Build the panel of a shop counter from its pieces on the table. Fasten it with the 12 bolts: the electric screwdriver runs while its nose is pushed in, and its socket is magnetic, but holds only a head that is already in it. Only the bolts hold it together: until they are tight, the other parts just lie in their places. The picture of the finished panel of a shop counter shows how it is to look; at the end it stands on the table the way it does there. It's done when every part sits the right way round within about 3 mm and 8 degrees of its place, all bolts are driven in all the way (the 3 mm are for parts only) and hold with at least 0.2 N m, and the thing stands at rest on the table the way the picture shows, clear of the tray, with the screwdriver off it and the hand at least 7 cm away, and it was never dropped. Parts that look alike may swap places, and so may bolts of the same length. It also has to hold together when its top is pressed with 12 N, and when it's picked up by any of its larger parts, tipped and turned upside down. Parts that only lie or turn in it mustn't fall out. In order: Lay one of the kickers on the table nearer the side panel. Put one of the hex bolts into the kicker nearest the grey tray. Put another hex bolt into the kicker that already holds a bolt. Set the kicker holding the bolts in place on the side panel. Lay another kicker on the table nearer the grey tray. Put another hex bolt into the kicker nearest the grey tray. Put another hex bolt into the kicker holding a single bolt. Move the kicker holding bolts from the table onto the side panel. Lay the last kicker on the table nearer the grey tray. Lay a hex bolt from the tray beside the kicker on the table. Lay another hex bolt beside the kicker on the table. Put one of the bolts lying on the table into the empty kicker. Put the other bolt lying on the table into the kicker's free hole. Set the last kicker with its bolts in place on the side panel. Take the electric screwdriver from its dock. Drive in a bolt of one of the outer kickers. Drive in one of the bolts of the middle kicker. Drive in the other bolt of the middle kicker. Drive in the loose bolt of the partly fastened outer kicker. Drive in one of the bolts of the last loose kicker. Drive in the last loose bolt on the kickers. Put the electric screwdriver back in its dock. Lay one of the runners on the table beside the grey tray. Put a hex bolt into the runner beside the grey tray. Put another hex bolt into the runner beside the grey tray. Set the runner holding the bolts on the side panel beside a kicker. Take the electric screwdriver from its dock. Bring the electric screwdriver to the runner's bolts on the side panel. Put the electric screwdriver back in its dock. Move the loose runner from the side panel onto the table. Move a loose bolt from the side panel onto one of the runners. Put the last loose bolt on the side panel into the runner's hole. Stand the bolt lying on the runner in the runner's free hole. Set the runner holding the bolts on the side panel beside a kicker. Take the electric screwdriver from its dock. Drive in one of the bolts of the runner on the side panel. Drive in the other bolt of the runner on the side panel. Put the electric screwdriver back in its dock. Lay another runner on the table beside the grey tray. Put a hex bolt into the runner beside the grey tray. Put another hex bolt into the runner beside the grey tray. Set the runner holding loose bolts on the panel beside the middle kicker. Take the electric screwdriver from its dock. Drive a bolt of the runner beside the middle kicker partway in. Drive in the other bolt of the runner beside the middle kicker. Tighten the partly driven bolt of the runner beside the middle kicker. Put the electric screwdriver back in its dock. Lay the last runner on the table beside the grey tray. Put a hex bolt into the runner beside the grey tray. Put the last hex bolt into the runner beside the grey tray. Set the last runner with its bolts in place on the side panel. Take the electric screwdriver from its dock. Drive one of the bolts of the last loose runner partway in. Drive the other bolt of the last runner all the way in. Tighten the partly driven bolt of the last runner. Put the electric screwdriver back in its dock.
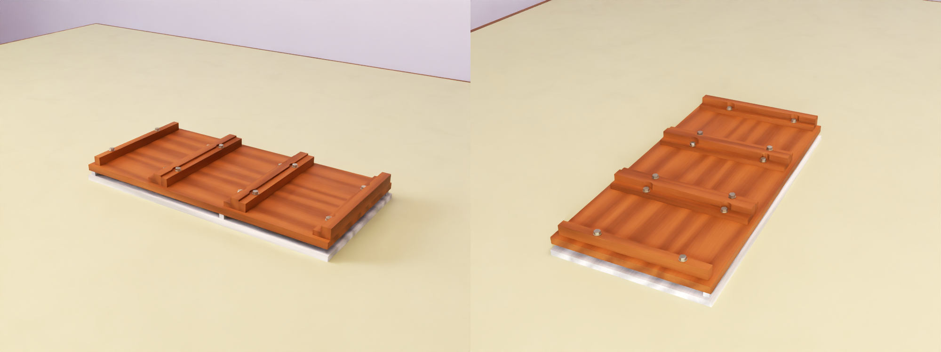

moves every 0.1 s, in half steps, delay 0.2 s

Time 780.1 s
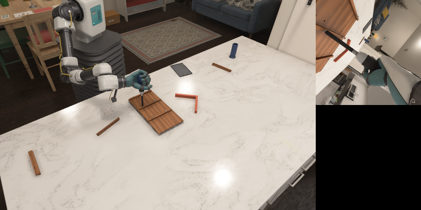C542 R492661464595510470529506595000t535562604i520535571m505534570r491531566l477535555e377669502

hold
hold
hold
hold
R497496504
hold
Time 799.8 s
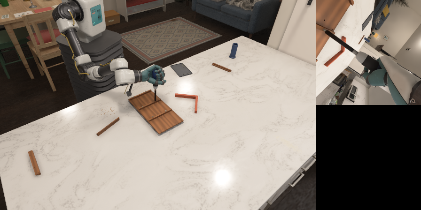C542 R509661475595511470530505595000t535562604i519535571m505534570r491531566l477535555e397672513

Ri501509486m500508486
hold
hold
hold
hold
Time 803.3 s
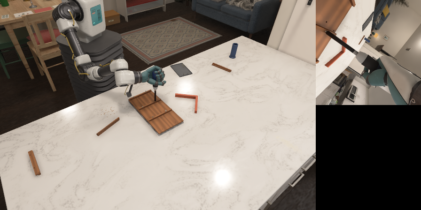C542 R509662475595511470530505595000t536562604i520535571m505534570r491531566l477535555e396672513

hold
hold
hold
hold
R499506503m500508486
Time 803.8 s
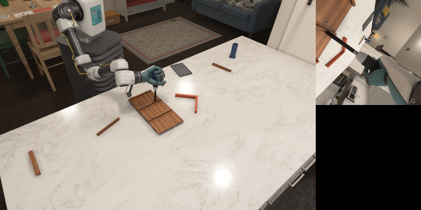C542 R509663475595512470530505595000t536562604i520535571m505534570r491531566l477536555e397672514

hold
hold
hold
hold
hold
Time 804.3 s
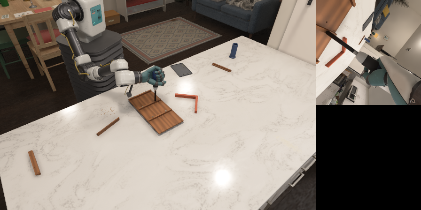C542 R509663475595511470530505595000t536562604i520535571m506534570r491531566l477536555e397672514

R498506501l503509498
hold
Ri500509486
R499506503
hold
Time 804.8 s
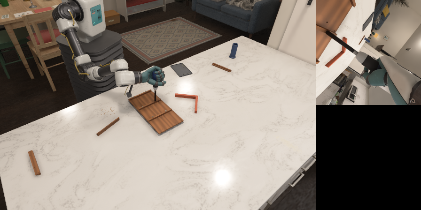C542 R509663475595511470530505595000t536562604i520535571m506534570r491531566l477536555e396672514

Ri501509486
hold
hold
hold
hold
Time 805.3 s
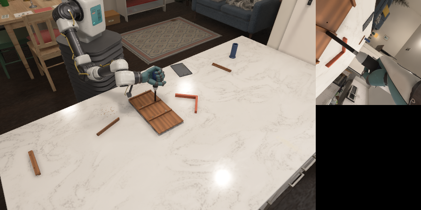C542 R509663475595511470530505595000t535562604i519535571m506534570r491531566l477536555e396672514

hold
hold
hold
hold
Rm499508486l503508497
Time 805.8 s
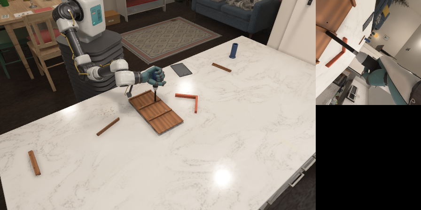C542 R509663476595511470530505595000t535562604i519535571m506535571r491531566l477536556e396672514

hold
hold
R498506501
Rr499510486
hold
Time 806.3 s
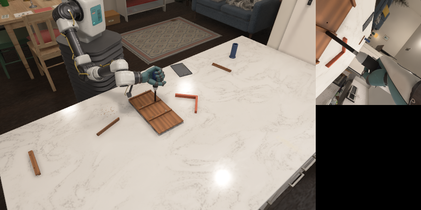C542 R509663475595511470530505595000t535562604i519535571m505535571r491530565l477536556e396672514

Ri502509486l503508497
Rm500508486r499510487
R499506503
hold
hold
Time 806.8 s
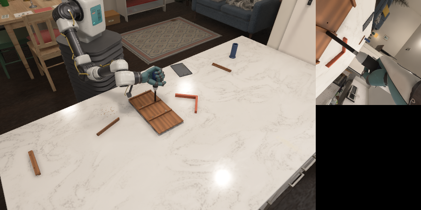C542 R509663475595511470530505595000t535562604i520535571m505535571r491530565l477536556e396672514

hold
Rr499510488
hold
Rl503508496
Rr499511488
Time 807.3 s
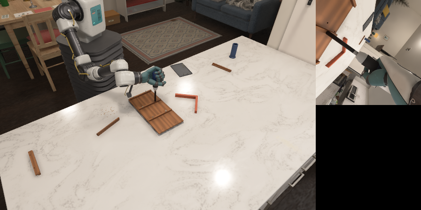C542 R509663475595511470530505595000t535562604i520535571m505535571r491530565l477536556e396672514

hold
Ri501509486
Rr499511489
hold
hold
hold
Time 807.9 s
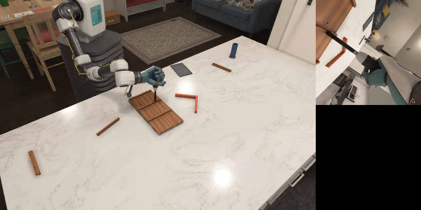C542 R509663475595511470530505595000t535562604i520535571m505535571r491530565l477536556e396672514

R501504502
R501502502l502507496
R506502499501500502500
R518506492506500513500
R531512486510500522500
R538518482514500529500i501508485
R540524481515500533500
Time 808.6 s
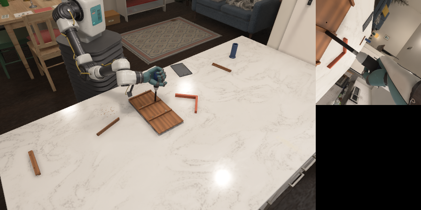C542 R513665473593524471529503596000t535562604i520535571m505535571r491530565l477536556e402669513

R542528481516500534500
R536526483513500532500r499511489
R524514491508500523500
R512500497503500512500
R503488501502500504500
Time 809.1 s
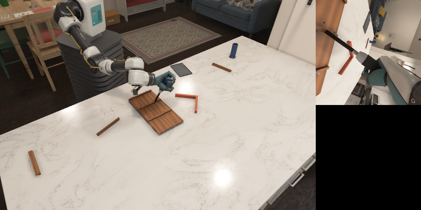C542 R521672469583549475529499596000t535562604i520535571m505535570r491530565l477536555e418655510

R501482502l502507496
hold
R500490504497500499500
R500494504
Rr499511490
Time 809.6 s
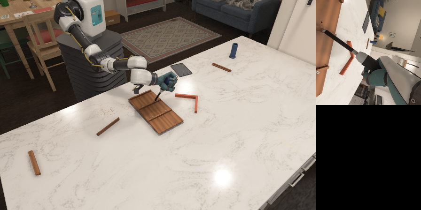C542 R522670469583550475529499596000t535562604i520535571m505535570r491530565l477536555e419653510

hold
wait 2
R497496504501500502500
hold
hold
R499494503
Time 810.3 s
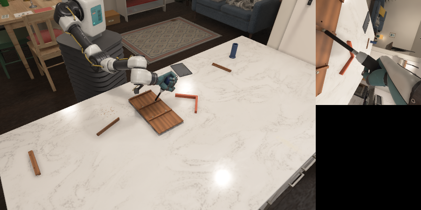C542 R522670469583550475529499596000t535562604i520535571m505535570r491531566l477536555e419654510

Rr499510488
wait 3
R498492505i502509486
R496486506500500500500
R488476512498500496500
R477470522497498493500m500508486r499510487
R461466536492498488500i501509486
R448464549490498483500l502507496
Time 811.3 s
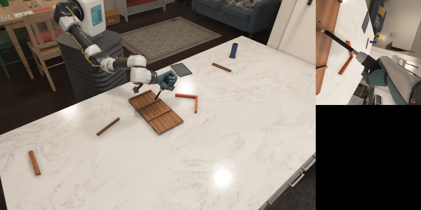C542 R521668470584548475529500596000t536562604i520535571m505535570r491531566l477536555e416657511

R436468561490498478500l502504497
R428472569488498475500l502504498
R432476571487500473500l502503498
R436478572487500473500
R446484565488500475500l503500499
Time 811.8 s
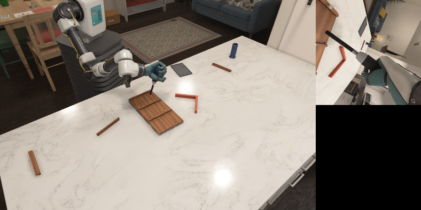C542 R507660483591531472528503596000t536562604i520535571m506534570r491531566l476543552e398674518

R453492555490500478500l503499499
R466496540494500483500l503499500
R479496525497498488500l503498500
R490494511497498495500m500509487l503498501
Rl503497501
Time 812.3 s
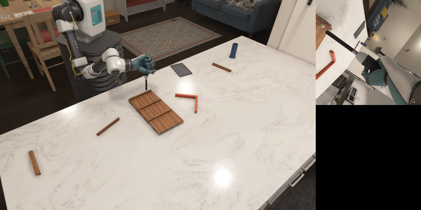C542 R495657496595511470529505595000t536562604i520535571m506534570r491530566l476543551e383683525

hold
Rl503497502
R500496504
Rl503497502
Rl503497502
Rr500510487l503497503
Rl503497503
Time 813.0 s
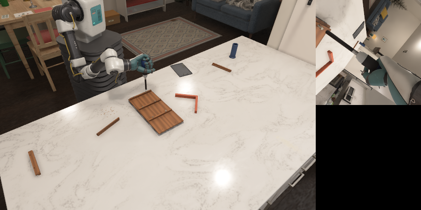C542 R494657497595509471529506596000t536562604i520535571m506534570r491530566l476537554e382683525

Rl504497504
Rm499509488
hold
hold
Ri501509487
Rl504500502
Rr499510487
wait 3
Rl504501502
Rm500509487
hold
hold
Rl503501501
hold
hold
Rl503502501
hold
hold
Rr499510487l503502500
hold
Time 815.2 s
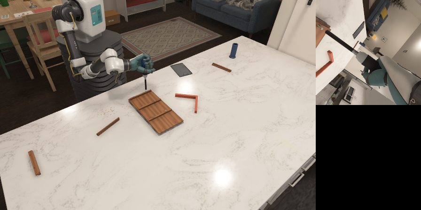C542 R494657497595509471529506596000t535562604i520535571m506534570r491531566l476537555e382683525

hold
hold
Rr499511489
Rl503501499
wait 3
Rl502501499
Ri502509486
Rl502502498
hold
Rr498511490
Rl502500499
hold
hold
R499496503r499511489
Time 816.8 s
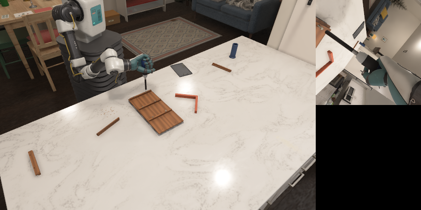C542 R494657497595509471529506596000t535562604i520535571m505535570r490530566l476538554e382683525

R498502501i501509486
R497506499l503500499
R497508499
R498506501r500511488
R499504503
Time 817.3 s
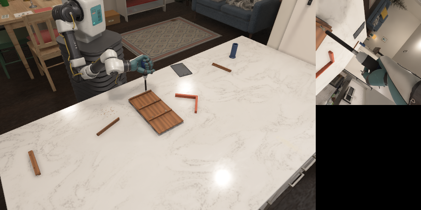C542 R494659496595509471529506596000t535562604i520535571m505534570r491531566l476537554e381683525

R499502503
R497502504
Rr499510488
R497502504l503500500
R498504505
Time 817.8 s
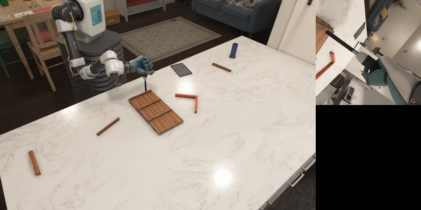C542 R494660496595509471529506596000t535562604i520535571m505534570r491531566l476537554e381683525

hold
hold
R499500503
hold
Rr499510487
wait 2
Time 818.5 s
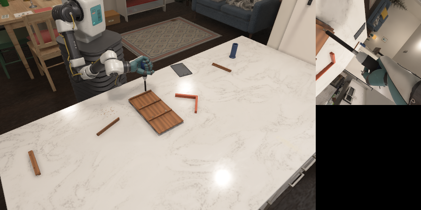C542 R494660496595510471529506596000t535562604i520535571m505534570r491530566l476537554e381683525

hold
R499502503
R499504503l503500501
R501506502
hold
R503504501
hold
R501504502
R501504502
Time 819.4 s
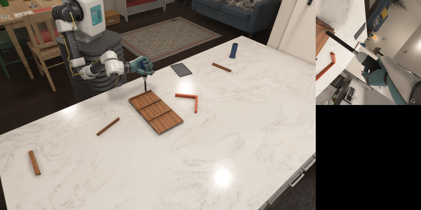C542 R494661496595510471529506596000t535562604i520535571m505534570r491530566l476537554e381683525

hold
R501504502
R499506503l504500501
hold
hold
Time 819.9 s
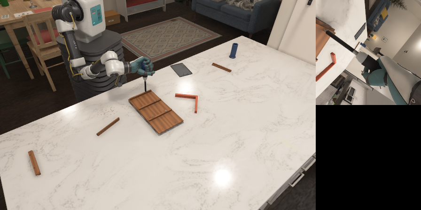C542 R494661496595510471529506596000t535562604i520535571m505534570r491530566l476537554e381683525

Rr500510487
R501504502
hold
hold
hold
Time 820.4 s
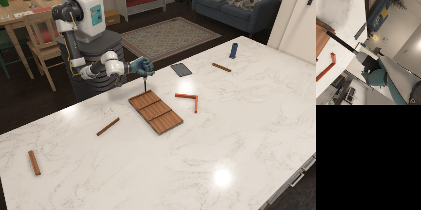C542 R494661496595511471529505596000t535562604i520535571m505534570r491531566l476537554e381683526

hold
hold
hold
hold
hold
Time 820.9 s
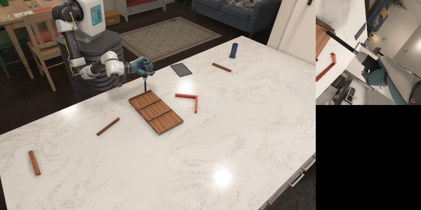C542 R494661496595511471529506596000t535562604i520535571m505534570r491531566l476537554e381683526

Rr499510487
R499504503
R499506503
hold
hold
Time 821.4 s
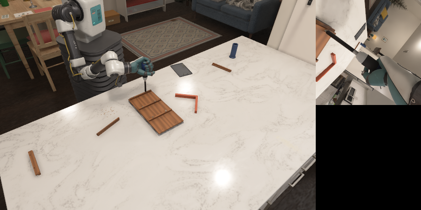C542 R494661496595511471529506596000t535562604i520535571m505534570r491531566l476537554e381683526

R501504502
R501506502
Rl503499502
hold
hold
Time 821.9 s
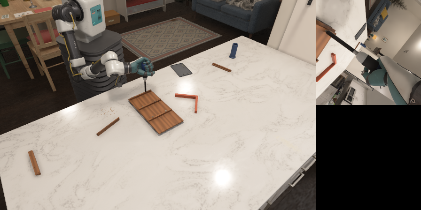C542 R494662496595511471529506596000t535562604i520535571m505534570r491531566l476537554e381683526

hold
R501506502
Ri502509487
hold
hold
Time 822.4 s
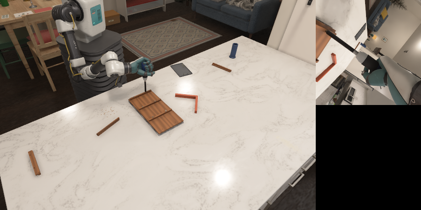C542 R494662496595511471529506596000t535562604i520535571m505534570r491530566l476537555e381683526

hold
R499506503
Rl503500501
hold
R501506502
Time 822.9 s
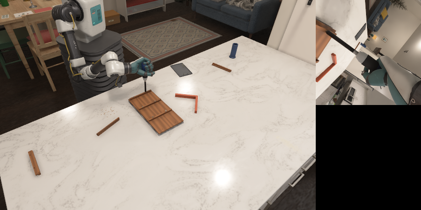C542 R494662496595511471529506596000t536562604i520535571m505534570r491531566l476537555e381683526

hold
hold
hold
hold
hold
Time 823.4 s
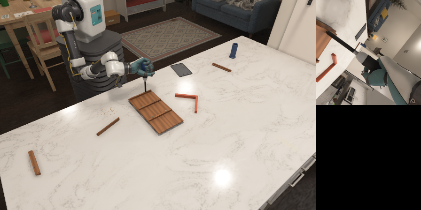C542 R494662496595511471529506596000t536562604i520535571m505534570r491531566l476537555e381683526

R501506502
hold
hold
hold
Ri501509486
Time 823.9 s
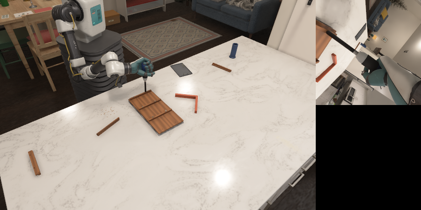C542 R494663496595511471529506596000t536562604i520535571m505534570r491531566l476537555e381683526

hold
R499506503
hold
Rl504500500
R500506500
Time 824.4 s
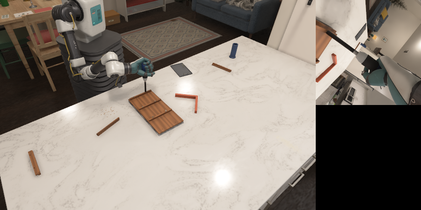C542 R494663496595511471529506596000t535562604i520535571m505534570r491531566l476537555e381684526

hold
hold
hold
Rl503501500
hold
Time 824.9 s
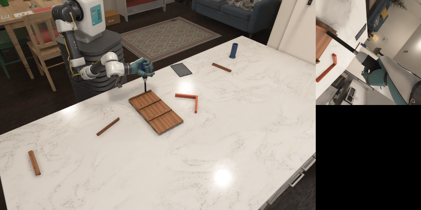C542 R494663496595511471529506596000t535562604i520535571m505534570r491530566l476537554e381683526

R501506502
hold
hold
Ri501509487
Rm501508487
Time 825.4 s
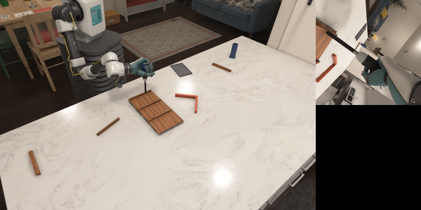C542 R494663496595511471529506596000t535562604i520535571m505535570r491531566l476537555e381683526

hold
hold
hold
Rm500508486
hold
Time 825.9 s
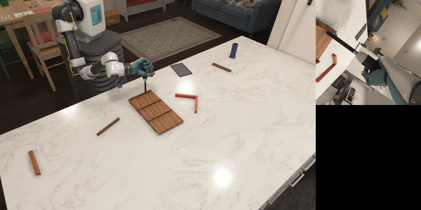C542 R494663496595511471529505596000t535562603i519536571m506535570r491530565l476537555e381683526

hold
Rr499511489
Rl503500499
hold
Ri502509486
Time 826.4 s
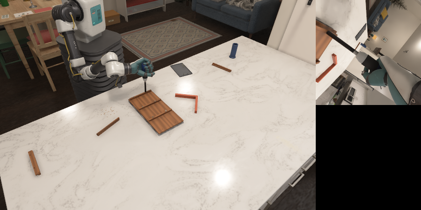C542 R494663496595511471529505596000t535562603i519536571m506535570r491530565l476537555e381683526

hold
Rm499508487
hold
R502502499499500498500
R507502490508500503500r499511490
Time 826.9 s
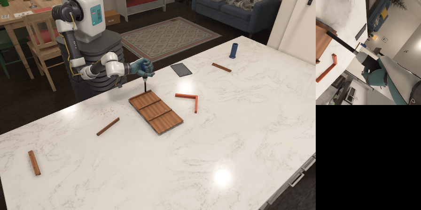C542 R494663496595511471529505596000t535562604i520535571m505534570r491530565l476537555e381683526

R514506478518500509500
R522516468525500515500
R527522463529500520500
R527524463532502521500
R524526462532502521500
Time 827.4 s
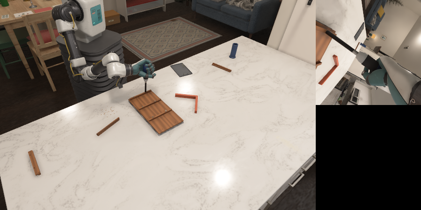C542 R497665491594522473529495596000t535562604i520535571m505535570r491530565l476537555e386680521

R519522469526500519500m500509487
R514510482518500511500
R506500495
R503490501r499512490
R499486503
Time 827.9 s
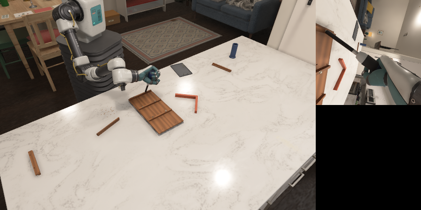C542 R503671484589542480531479593000t535562604i520535571m505535570r491530565l476537555e393675515

hold
hold
Ri501509486r499511489
hold
R499496503501500502500
